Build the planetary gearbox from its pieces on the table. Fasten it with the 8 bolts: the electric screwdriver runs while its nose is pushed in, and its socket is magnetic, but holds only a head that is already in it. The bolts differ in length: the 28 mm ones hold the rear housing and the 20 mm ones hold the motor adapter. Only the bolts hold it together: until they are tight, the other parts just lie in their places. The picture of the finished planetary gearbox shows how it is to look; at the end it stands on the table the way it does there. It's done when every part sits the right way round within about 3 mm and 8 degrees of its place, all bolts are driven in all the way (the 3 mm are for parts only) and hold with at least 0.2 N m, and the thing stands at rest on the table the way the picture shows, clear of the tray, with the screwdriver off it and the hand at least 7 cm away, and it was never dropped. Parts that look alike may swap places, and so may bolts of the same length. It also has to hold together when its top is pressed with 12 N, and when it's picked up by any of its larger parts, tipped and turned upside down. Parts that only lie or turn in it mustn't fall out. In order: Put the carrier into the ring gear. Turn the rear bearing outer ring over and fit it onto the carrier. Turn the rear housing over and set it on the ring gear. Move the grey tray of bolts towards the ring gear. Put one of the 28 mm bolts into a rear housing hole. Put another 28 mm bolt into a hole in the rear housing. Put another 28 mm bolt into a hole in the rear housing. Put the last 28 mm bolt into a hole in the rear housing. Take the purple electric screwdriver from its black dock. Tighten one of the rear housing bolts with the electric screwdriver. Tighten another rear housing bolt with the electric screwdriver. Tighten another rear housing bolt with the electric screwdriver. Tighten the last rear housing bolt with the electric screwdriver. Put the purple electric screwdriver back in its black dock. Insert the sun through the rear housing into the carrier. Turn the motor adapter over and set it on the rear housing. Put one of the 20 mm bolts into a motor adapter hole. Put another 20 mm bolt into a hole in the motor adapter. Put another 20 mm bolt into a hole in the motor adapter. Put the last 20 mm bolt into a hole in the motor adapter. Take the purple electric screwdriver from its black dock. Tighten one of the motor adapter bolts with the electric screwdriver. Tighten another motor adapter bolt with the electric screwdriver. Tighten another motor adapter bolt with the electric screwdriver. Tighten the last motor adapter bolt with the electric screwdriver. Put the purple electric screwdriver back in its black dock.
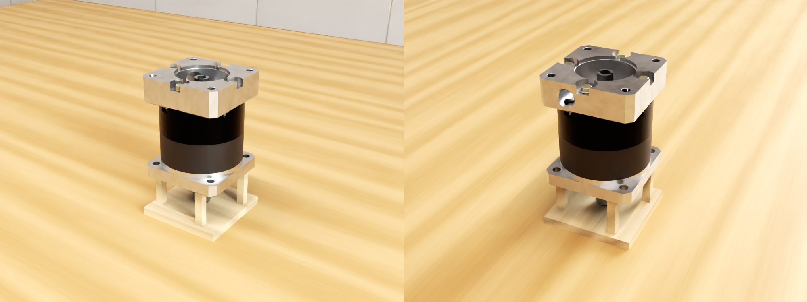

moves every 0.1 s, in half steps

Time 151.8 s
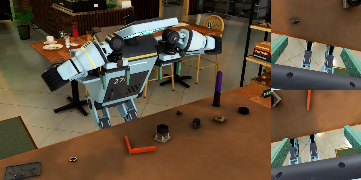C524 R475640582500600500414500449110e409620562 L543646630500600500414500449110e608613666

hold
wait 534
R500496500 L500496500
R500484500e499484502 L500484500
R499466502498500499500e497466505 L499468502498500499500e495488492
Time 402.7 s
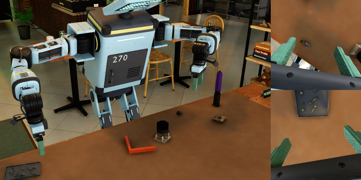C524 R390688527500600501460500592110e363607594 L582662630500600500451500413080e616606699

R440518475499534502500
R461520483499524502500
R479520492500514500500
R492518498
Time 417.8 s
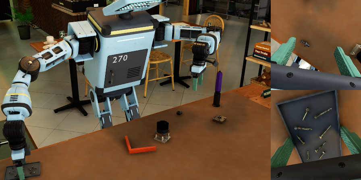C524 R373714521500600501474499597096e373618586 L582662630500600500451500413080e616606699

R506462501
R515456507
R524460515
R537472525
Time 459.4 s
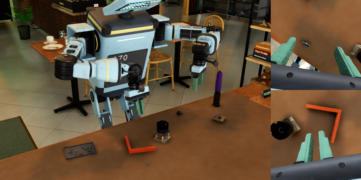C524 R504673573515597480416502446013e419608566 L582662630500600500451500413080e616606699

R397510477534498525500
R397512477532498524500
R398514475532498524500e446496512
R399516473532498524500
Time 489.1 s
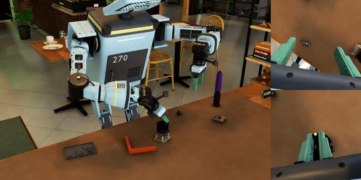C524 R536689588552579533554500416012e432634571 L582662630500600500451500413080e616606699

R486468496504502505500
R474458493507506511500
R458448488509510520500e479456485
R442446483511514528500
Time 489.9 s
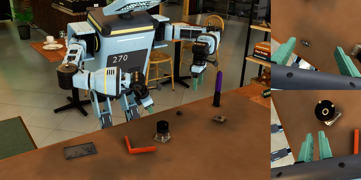C524 R514672581528588538532529410012e421619567 L582662630500600500451500413080e616606699

R403506471513524548500
R401510466510524548500
R399518466506524548500
R397520465503526549500
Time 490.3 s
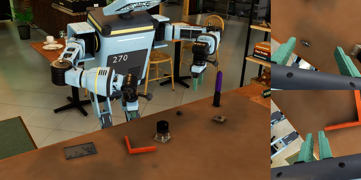C524 R493674575505591542503542409012e415615567 L582662630500600500451500413080e616606699

R397520465500526549500e477486503
R400520467499524548500
R404522469497524547500
R408530470494524548500
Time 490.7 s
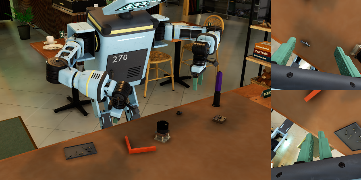C524 R471679568481588543471537412012e410613568 L582662630500600500451500413080e616606699

R414534468492520544500e498500499
R418542469490518543500
R423552472489518540500
R429562478490516536500
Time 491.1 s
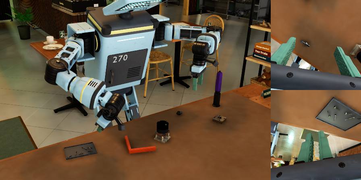C524 R453688561460581542449518416012e410615568 L582662630500600500451500413080e616606699

R434566481488512530500
R447564484490510524500
R462556489494508517500
R478544494495504511500e516516500
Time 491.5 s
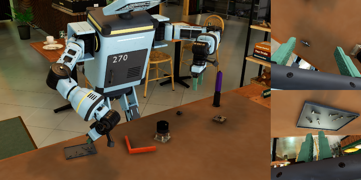C524 R441701558448575541440503420012e412622569 L582662630500600500451500413080e616606699

R489528498
R498514499
hold
hold
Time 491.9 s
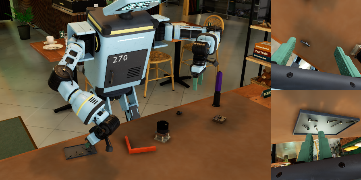C524 R440705558447574541439500420012e413623569 L582662630500600500451500413080e616606699

R502500501
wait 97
R497502501
R495508501
R492512505
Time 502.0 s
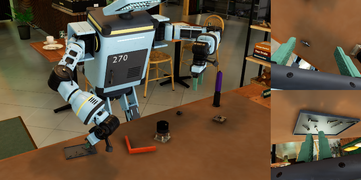C524 R440706558447574540439500420012e413623569 L582662630500600500451500413080e616606699

R490516508500498500500
R488518509
R486520508
R487518506
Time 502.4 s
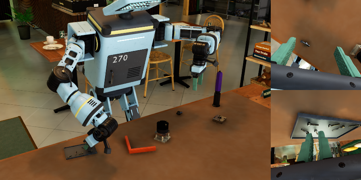C524 R437710560447574540440500420012e412625569 L582662630500600500451500413080e616606699

R490514505500498500500
R492510505
R495506504
R496504502
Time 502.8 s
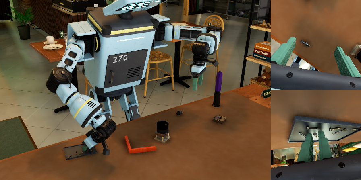C524 R436712561446574540441500419012e411626570 L582662630500600500451500413080e616606699

R496504502
hold
R499504502500500500496
hold
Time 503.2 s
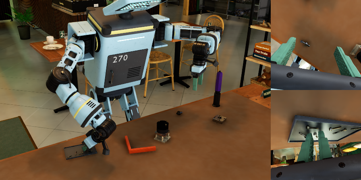C524 R435712561446575539441500419008e411626570 L582662630500600500451500413080e616606699

R499504502500500500497
hold
R497504501
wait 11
R497498501
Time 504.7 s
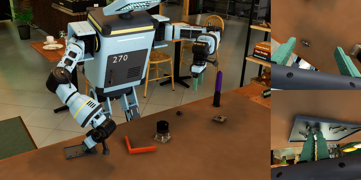C524 R435712561446575539441500419006e411626570 L582662630500600500451500413080e616606699

R499490502
R509476501502498497500
R523468505505496489500
R540466511508492479500
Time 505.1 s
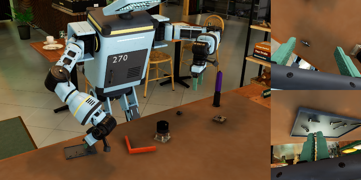C524 R437708561448576540442503419006e409624570 L582662630500600500451500413080e616606699

R557464514512488470500
R576468518515486460500e498482496
R590472525516482454500
R597476526514480450500
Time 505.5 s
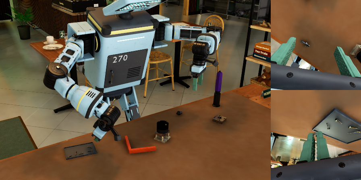C524 R453701565466584543456526414006e408620569 L582662630500600500451500413080e616606699

R597478526511478448500
R595476525508478449500
R594474522506478448500
R592472521504478448500e502500501
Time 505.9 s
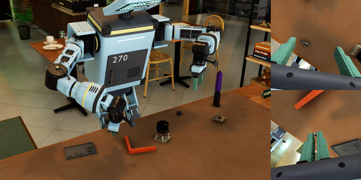C524 R474696571493589545484544411006e409622569 L582662630500600500451500413080e616606699

R588470521499478448500
R589468519497478447500
R587474518495478447500
R590474518490478447500
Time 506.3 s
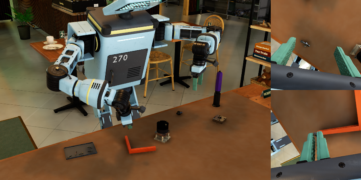C524 R493689575520587544517542411006e410623569 L582662630500600500451500413080e616606699

R591474520486480449500e511512502
R588472521484480450500
R589468519484480450500
R579478516483484455500
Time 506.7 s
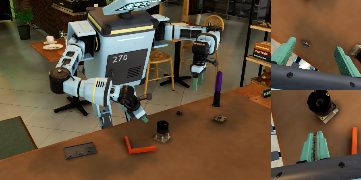C524 R513683579545580540543520412006e413627570 L582662630500600500451500413080e616606699

R570488512484488462500
R550500510487492471500e515518502
R534512506493494481500
R518518504496496491500
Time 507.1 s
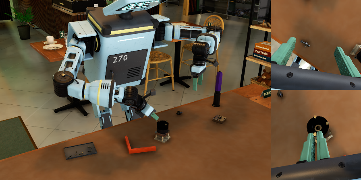C524 R524682581559572537552501415006e416631571 L582662630500600500451500413080e616606699

R506516501
R500510500
hold
R500502500
hold
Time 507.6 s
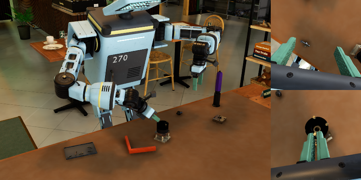C524 R525685581560571537553500415006e417633571 L582662630500600500451500413080e616606699

hold
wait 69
R500504500
R503506499
R503506499
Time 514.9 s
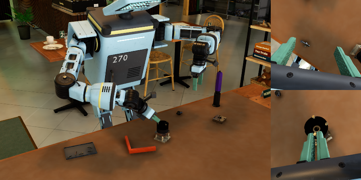C524 R525685581559572537553500415006e417633571 L582662630500600500451500413080e616606699

R503504499
R500504500
R500504500
hold
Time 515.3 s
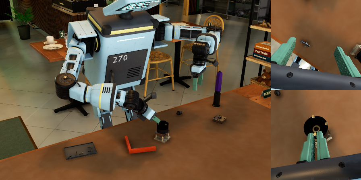C524 R526686581559572537553500415006e418634571 L582662630500600500451500413080e616606699

R500502500
R500502500
R501502498
hold
R501502498
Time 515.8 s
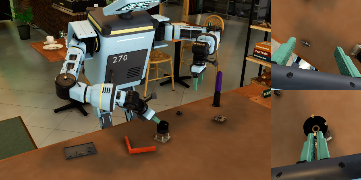C524 R526687581559571537553500415006e418634571 L582662630500600500451500413080e616606699

hold
R500506500
R499508502
R499512502
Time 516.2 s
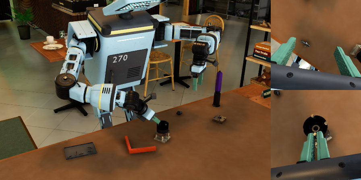C524 R525687581560571537553500415006e418634572 L582662630500600500451500413080e616606699

R502498501
hold
hold
hold
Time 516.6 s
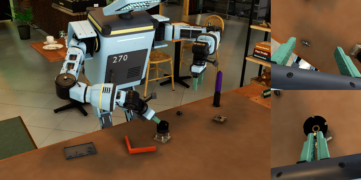C524 R526687581559572537553500415006e418634571 L582662630500600500451500413080e616606699

hold
hold
hold
hold
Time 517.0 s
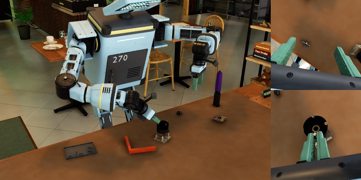C524 R526687581559572537553500415006e418634571 L582662630500600500451500413080e616606699

hold
hold
hold
hold
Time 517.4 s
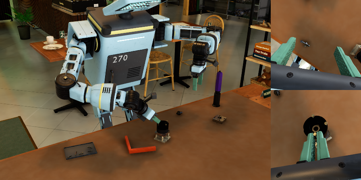C524 R526687581559572537553500415006e418634571 L582662630500600500451500413080e616606699

R499500502
hold
hold
hold
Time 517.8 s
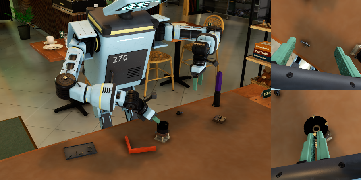C524 R526687581559572537553500415006e418634571 L582662630500600500451500413080e616606699

R499502497
hold
hold
R502500501
